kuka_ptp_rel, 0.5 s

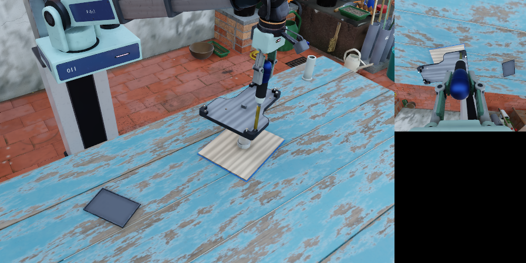R joints -22 106 177 177 0 -107 11, 772 288 392, -3 0 -100, 19 -98 0, 34. Torso joints 665. Base. Camera 1347 -303 878, -64 42 -65, 55 83 0

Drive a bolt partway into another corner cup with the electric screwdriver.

PTP_REL {A1 0.12, A2 -0.09, A3 -0.5, A4 -0.5, A5 0.00, A6 0.08, A7 -0.12}
GRIP(0.1)
